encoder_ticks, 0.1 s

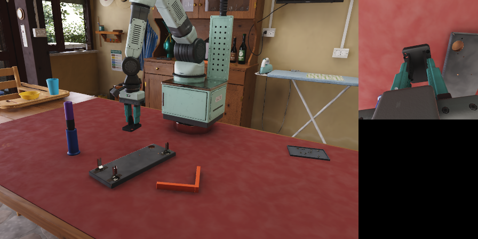R joints 5 37 -11 134 36 11 126, 326 -115 875, 0 0 -100, -8 100 0, 30. Camera 1125 572 1240, -82 -47 -33, -51 86 2
2099,2470,1919,3574,2459,2176,3480,30

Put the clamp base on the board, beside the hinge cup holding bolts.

1977,2472,1886,3559,2512,2202,3583,0
